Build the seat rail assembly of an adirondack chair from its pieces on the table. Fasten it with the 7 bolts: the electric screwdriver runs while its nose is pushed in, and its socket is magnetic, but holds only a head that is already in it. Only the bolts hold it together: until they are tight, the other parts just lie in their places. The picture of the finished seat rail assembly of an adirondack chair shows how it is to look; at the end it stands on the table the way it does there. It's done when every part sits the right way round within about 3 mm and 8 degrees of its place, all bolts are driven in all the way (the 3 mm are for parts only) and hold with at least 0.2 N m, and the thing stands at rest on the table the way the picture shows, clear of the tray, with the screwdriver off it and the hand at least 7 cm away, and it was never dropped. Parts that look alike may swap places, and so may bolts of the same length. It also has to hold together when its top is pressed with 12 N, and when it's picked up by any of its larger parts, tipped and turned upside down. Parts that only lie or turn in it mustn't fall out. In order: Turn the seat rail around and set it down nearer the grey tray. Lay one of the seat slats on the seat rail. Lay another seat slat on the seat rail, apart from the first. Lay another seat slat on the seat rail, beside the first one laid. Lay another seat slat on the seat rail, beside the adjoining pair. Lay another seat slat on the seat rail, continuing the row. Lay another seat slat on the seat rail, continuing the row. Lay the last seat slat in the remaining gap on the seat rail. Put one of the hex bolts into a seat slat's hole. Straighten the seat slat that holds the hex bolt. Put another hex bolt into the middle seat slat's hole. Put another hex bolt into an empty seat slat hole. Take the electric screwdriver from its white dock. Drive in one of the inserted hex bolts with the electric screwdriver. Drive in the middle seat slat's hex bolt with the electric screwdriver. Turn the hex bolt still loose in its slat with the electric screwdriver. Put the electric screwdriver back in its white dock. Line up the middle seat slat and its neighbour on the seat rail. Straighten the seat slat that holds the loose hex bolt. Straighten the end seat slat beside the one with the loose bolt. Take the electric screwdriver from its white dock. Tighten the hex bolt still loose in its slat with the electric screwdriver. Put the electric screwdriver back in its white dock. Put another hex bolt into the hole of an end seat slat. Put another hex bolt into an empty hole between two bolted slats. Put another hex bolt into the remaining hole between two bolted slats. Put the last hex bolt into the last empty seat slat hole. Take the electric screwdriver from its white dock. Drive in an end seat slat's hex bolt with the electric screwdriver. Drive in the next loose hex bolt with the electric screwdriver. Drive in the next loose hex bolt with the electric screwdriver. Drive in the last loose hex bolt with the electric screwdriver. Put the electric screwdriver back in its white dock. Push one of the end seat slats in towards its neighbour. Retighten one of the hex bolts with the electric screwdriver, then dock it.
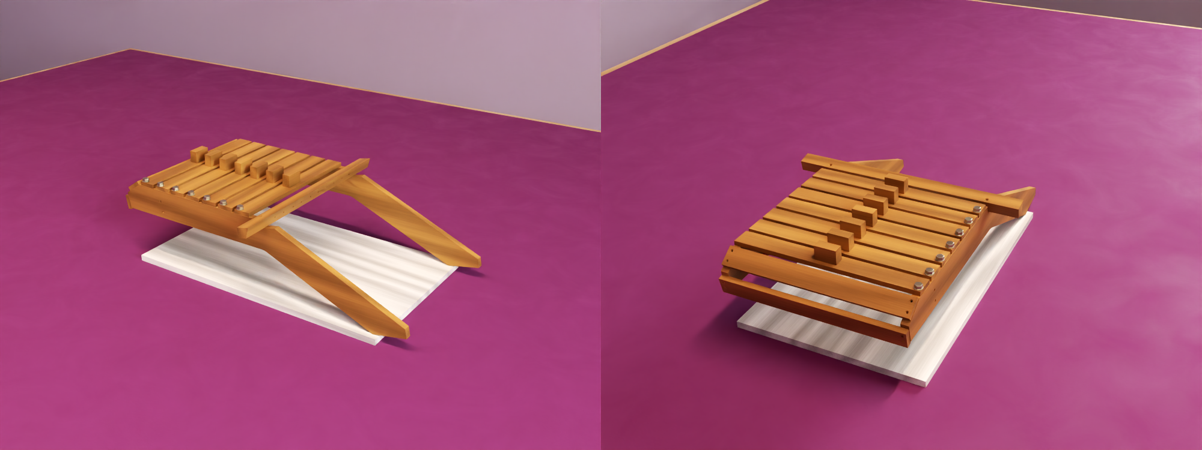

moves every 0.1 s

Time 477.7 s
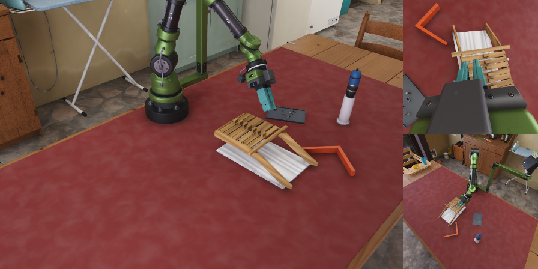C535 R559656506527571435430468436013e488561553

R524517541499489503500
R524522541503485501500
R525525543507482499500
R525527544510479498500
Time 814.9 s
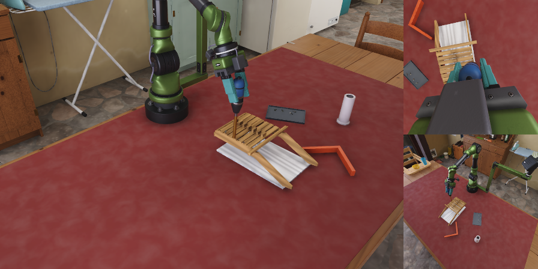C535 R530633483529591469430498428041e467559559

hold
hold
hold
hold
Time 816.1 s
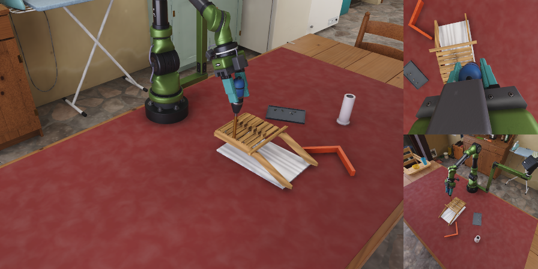C535 R530633483529591469430498428041e467559559

hold
hold
hold
hold
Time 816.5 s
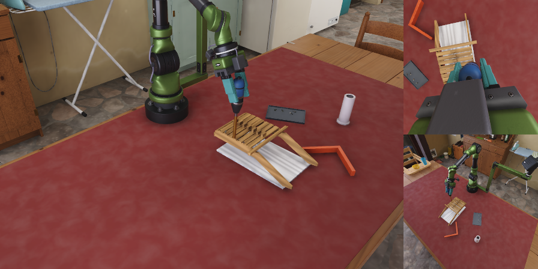C535 R530633483529591469430498428041e467559559

hold
hold
hold
hold
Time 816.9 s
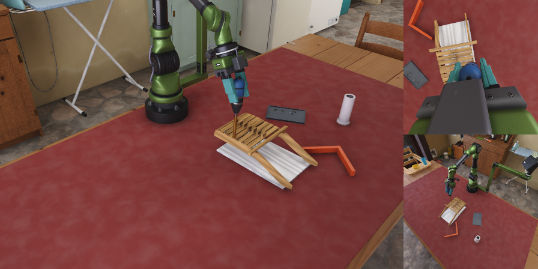C535 R530633483529591469430498428041e467559559

hold
hold
hold
hold
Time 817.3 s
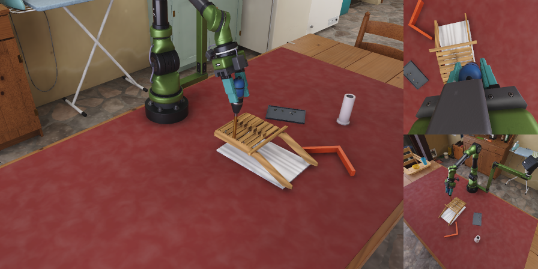C535 R530633483529591469430498428041e467559559

hold
hold
hold
hold
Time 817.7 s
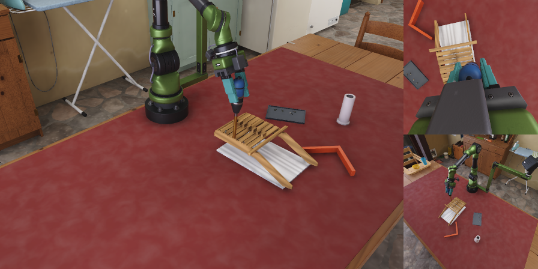C535 R530633483529591469430498428041e467559559

hold
hold
hold
hold
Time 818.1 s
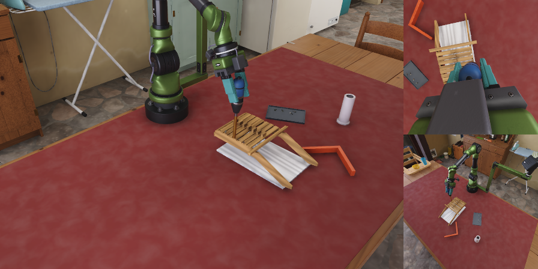C535 R530633483529591469430498428041e467559559

hold
hold
hold
hold
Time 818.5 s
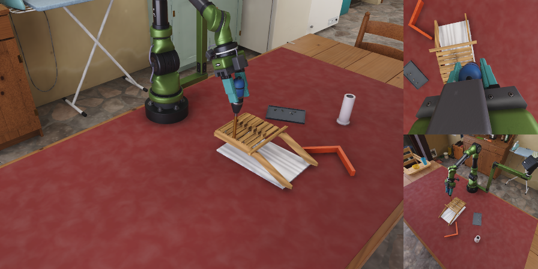C535 R530633483529591469430498428041e467559559

hold
hold
hold
hold
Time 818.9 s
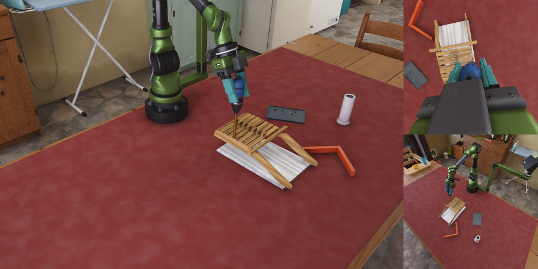C535 R530633483529591469430498428041e467559559

hold
hold
hold
hold
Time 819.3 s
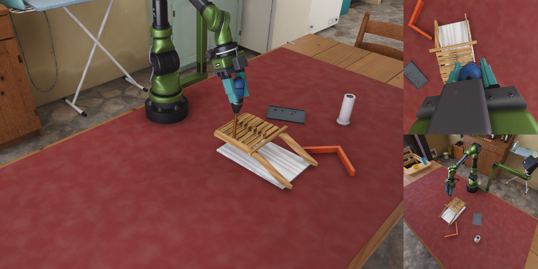C535 R530633483529591469430498428041e467559559

hold
hold
hold
hold
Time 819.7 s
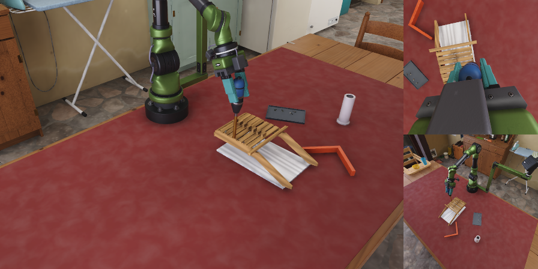C535 R530633483529591469430498428041e467559559

hold
hold
hold
hold
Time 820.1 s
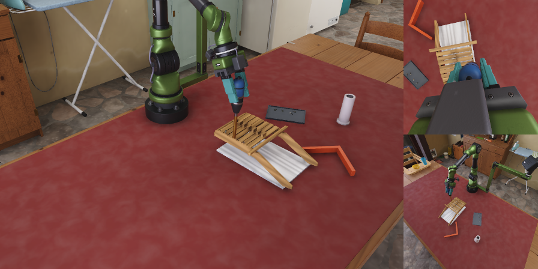C535 R530633483529591469430498428041e467559559

hold
hold
hold
hold
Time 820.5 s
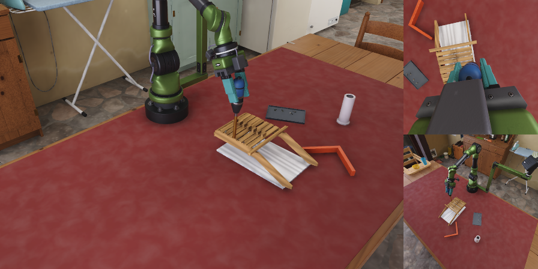C535 R530633483529591469430498428041e467559559

hold
hold
hold
hold
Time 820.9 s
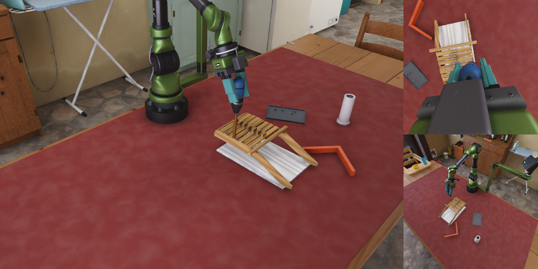C535 R530633483529591469430498428041e467559559

hold
hold
hold
hold
